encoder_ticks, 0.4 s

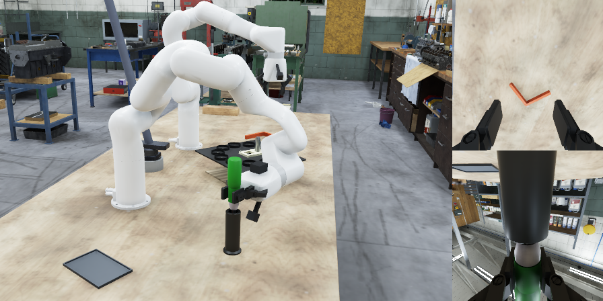R joints -5 37 7 110 -66 109 -29, 441 -556 163, -49 -87 0, 87 -49 0, 28. L joints 3 -18 -17 129 -5 68 -82, 430 442 260, 0 -1 -100, -94 -34 0, 70. Camera 630 -1581 596, -19 94 -29, 98 21 2
1992,2466,2124,3296,1296,3288,1723,28,2077,1844,1851,3516,1987,2825,1112,70

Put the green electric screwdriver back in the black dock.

1992,2470,2124,3295,1297,3286,1726,0,2077,1844,1850,3516,1988,2826,1112,70
